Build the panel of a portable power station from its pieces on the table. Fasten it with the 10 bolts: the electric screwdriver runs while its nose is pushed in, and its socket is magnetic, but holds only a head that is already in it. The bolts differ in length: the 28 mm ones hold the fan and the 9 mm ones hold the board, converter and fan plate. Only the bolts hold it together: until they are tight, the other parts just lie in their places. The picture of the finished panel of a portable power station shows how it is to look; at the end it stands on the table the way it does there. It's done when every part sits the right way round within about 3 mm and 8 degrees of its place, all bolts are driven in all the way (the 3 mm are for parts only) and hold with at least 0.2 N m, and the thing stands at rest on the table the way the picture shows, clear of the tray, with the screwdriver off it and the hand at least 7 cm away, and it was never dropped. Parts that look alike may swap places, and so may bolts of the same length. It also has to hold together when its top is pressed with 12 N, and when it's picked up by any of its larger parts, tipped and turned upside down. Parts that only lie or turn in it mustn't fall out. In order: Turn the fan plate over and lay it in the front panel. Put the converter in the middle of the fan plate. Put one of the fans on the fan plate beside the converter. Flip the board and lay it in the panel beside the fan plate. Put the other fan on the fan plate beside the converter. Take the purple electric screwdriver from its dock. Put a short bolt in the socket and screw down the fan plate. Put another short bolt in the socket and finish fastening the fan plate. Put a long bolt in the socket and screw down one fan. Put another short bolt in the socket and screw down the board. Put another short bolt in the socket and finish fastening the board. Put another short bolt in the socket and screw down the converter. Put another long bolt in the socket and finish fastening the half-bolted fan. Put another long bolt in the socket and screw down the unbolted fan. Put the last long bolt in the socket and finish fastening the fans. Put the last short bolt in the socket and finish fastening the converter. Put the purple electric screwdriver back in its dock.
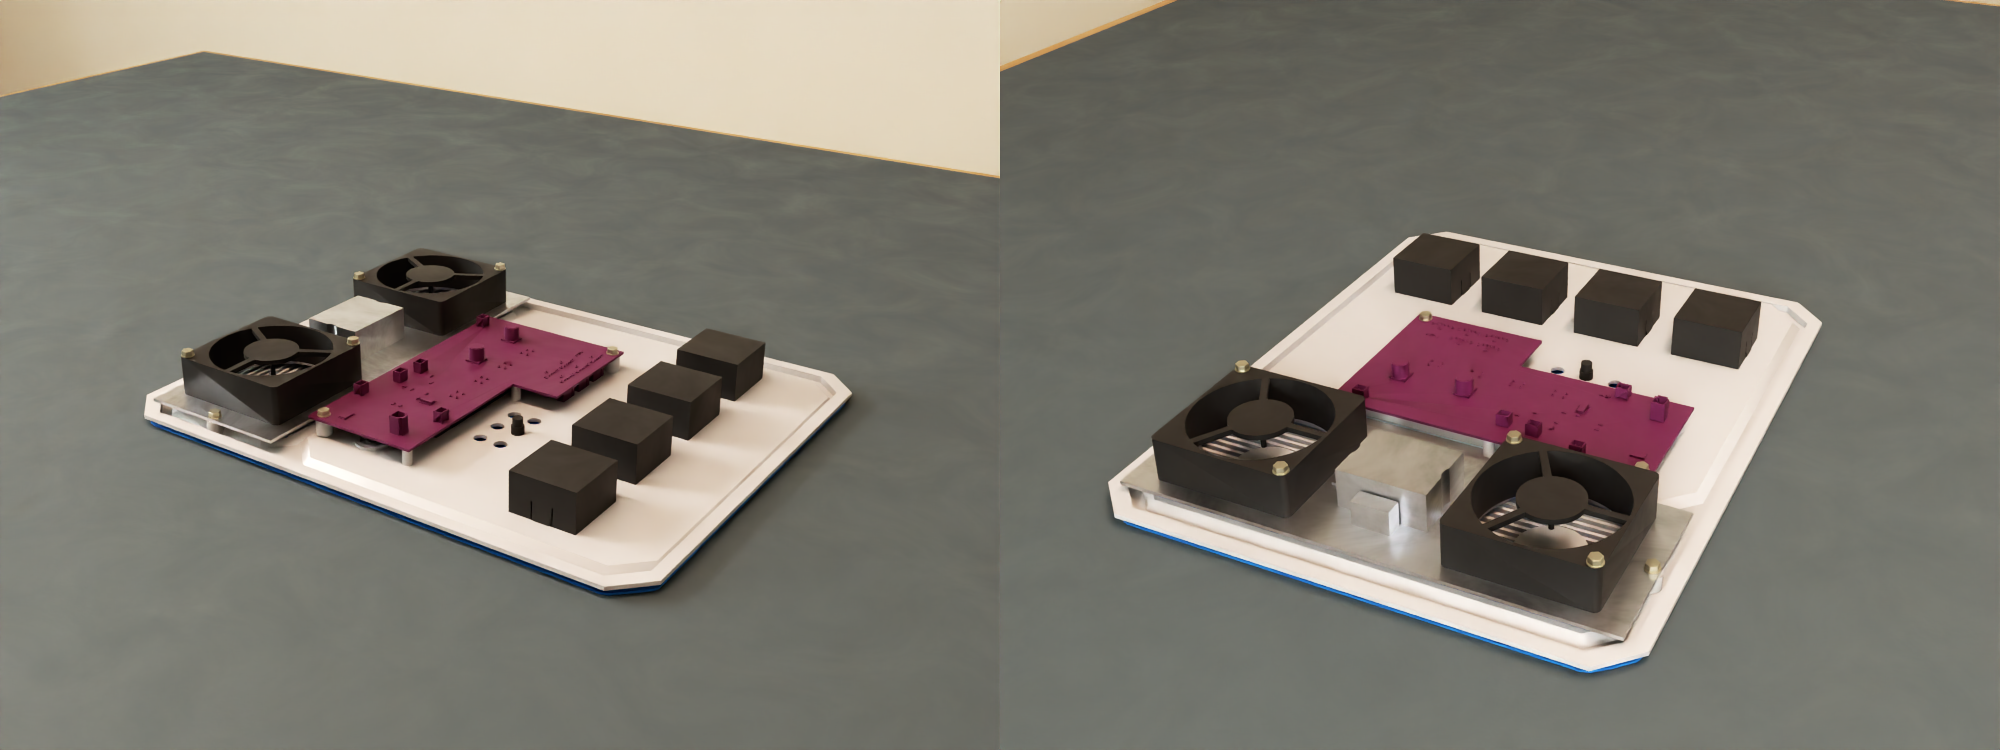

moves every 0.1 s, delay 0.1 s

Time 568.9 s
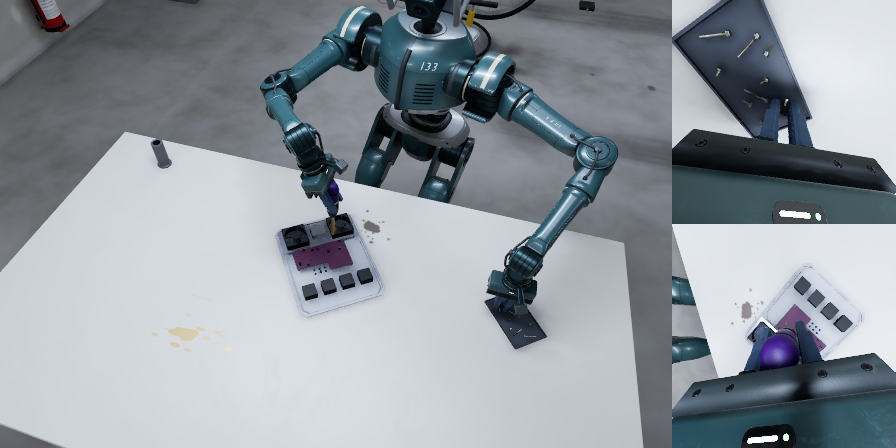C551 R500729449539591487469499405032e460697526 L611783403500600500405500532012e653693455

hold
hold
hold
L501502500500500500495
hold
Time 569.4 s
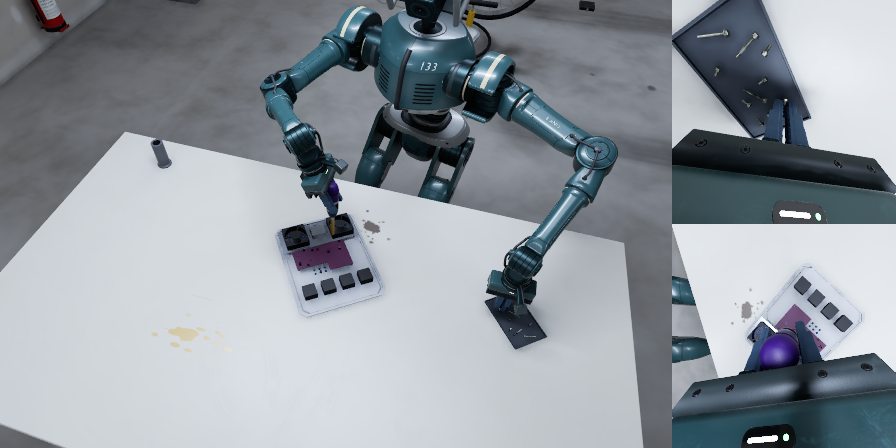C551 R500729449539591487469499405032e460697526 L610783403500600500405500532005e653693455

hold
hold
hold
hold
hold
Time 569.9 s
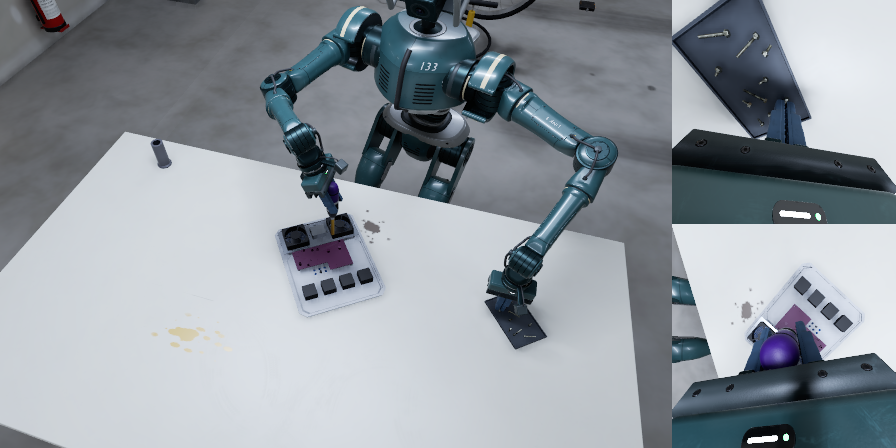C551 R500729449539591487469499405032e460697526 L610783403500600500405500532002e653693455

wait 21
R501499500500499500500 L501501500
R503499500500497499500 L501497500
R507498500499494497500 L499491502500502500500
R512498500497490495500 L493483505501506502500
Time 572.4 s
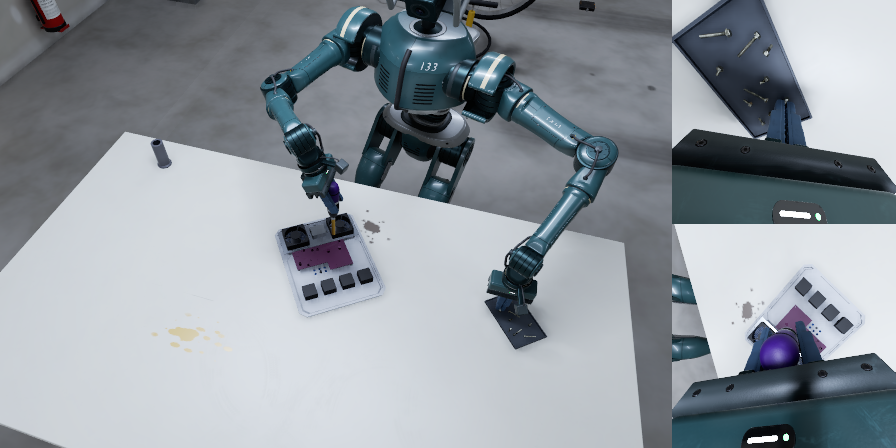C551 R501729449540591488472500404032e460697526 L611782403500600500405500532002e654693455

R516497500496487493500 L486479509501513505500
R518497500495485491500 L476480515501521509500
R519496500494485491500 L469483519501527511500
R519497500494485491500 L464485522500530513500
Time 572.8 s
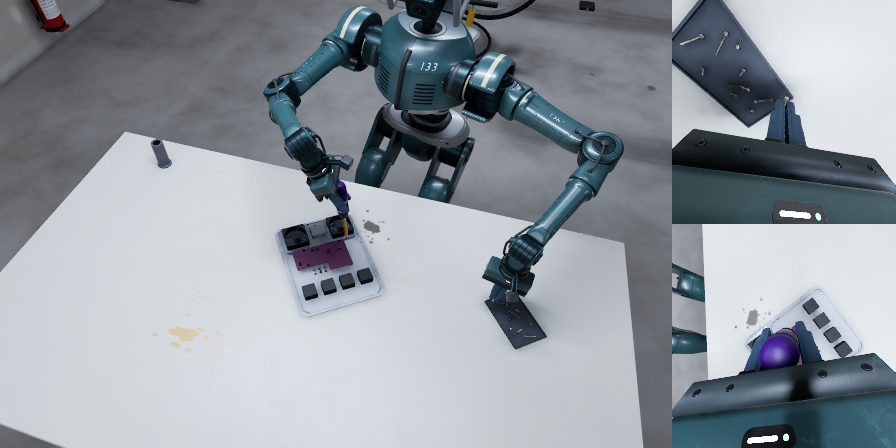C551 R507728449552585491491496401032e462700524 L603775408492600502415492553002e657692457

R518496500493485491500 L464485522499530514500
R519497500493485490500 L463485523498531515500
R519496500492486490500 L463485523496531515500
R519497500492486490500 L463485523494531516500
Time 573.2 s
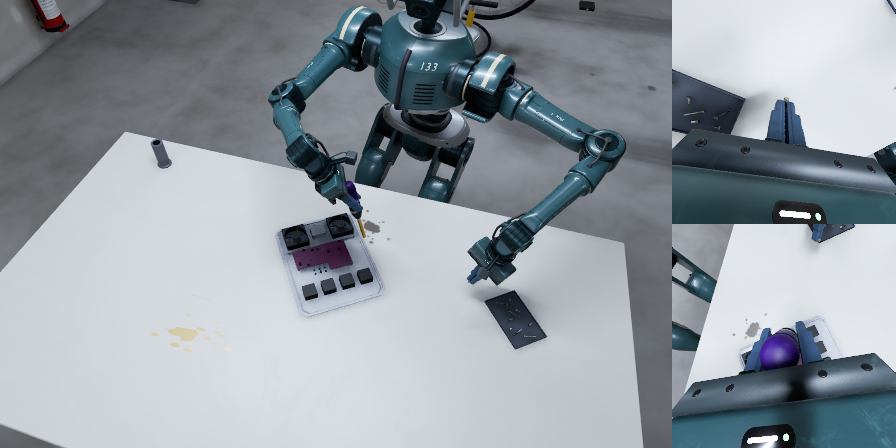C551 R515727449564577496511486402032e465703522 L588768417474596507449480584002e658691459

R518497500492487491500 L464485523493530516500
R518496500492487490500 L463484523492530516500
R518496500491488490500 L464484523491529516500
R518496500490488489500 L464484523489528517500e498497498
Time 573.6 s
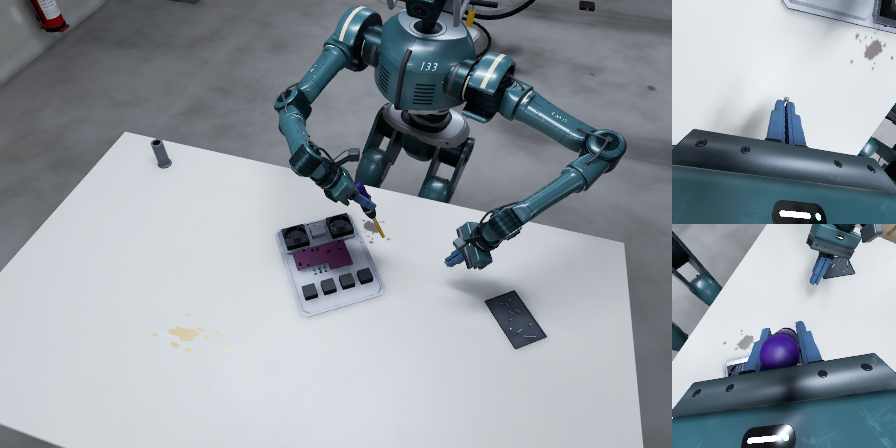C551 R523726448575567501526472408032e469706520 L573762427457590512493483598002e658692459

R519497500490488490500 L466486522489525516500
R518499500491490490500 L469492518491520513500
R517502499492492492500 L474499514493515510500
R515505498495494494500 L483504509496508506500
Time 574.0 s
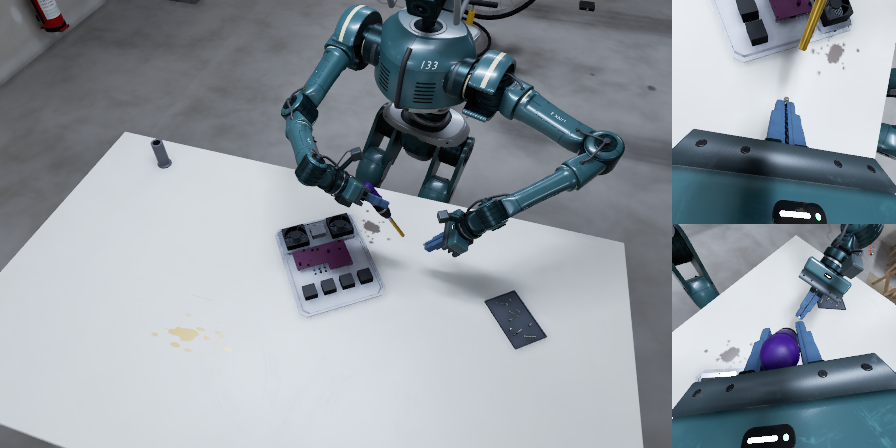C551 R531725448583556504535455418032e474709518 L559757436444581516528500596002e656691457

R513507498497497497500 L491506505
R509507498
R504505499 L499502500500500500500
L500500500
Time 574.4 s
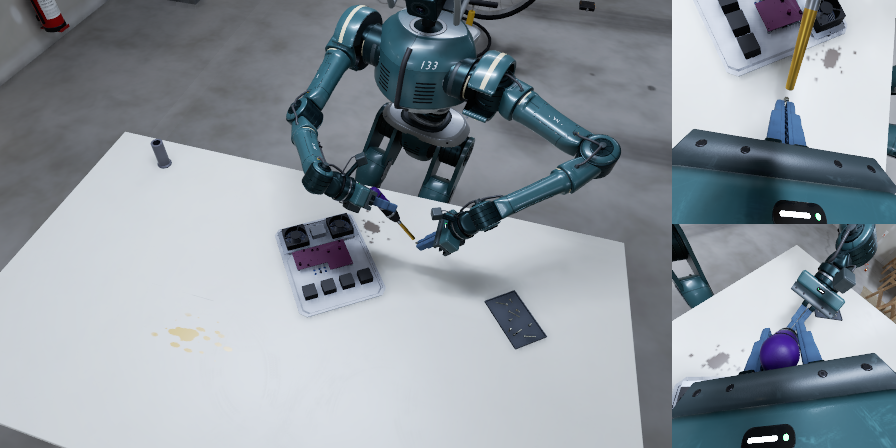C551 R535728447585553506536450421032e477712517 L555759437442580517532503595002e654692456

hold
R500499500
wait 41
R501501500
R503504500
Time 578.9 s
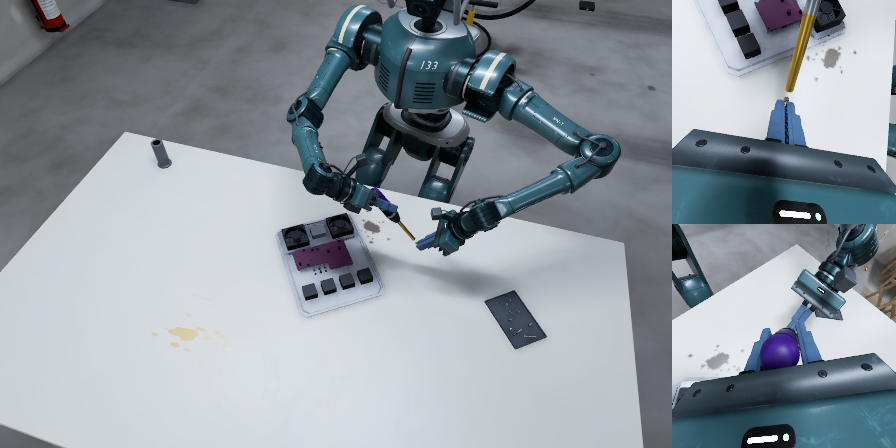C551 R535729447585553506536451421032e478712517 L555759437442580517532503595002e654692456

R504506500499500499500
R503505499 L500499500
R502503499
R502502499
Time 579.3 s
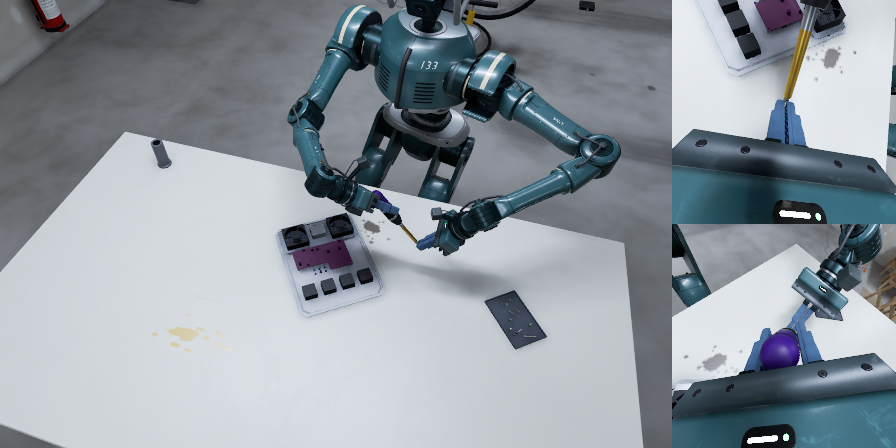C551 R537731447585552505536450421032e478713517 L555759437442580517532503595002e654692456

hold
R500501500 L500500500
R500501500
R500501499
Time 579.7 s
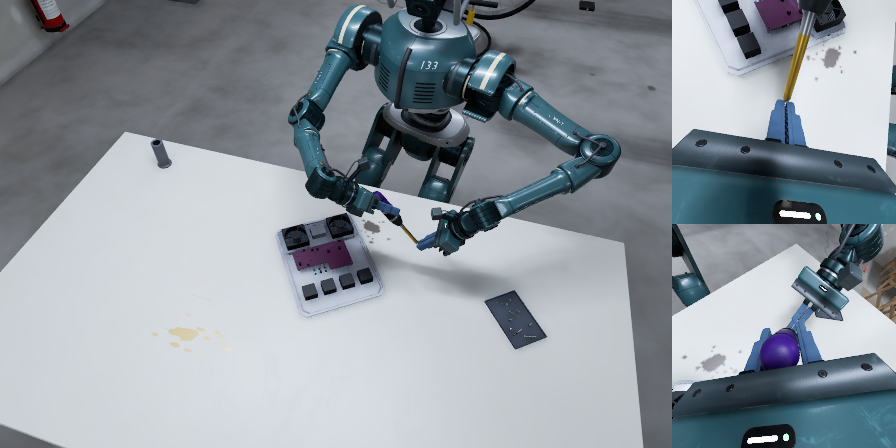C551 R537731447585552505536450421032e479714517 L555759437442580517532503595002e654692456

hold
R502499499
R502499500
R502499501
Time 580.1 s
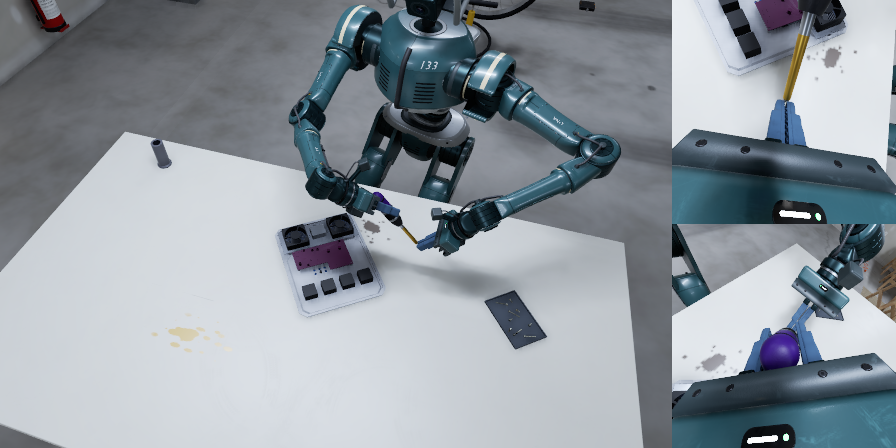C551 R537732447585552506536450421032e479713517 L555759437442580517532503595002e654692456

hold
R501500501
R501501500503503499500
R501500499507508497500
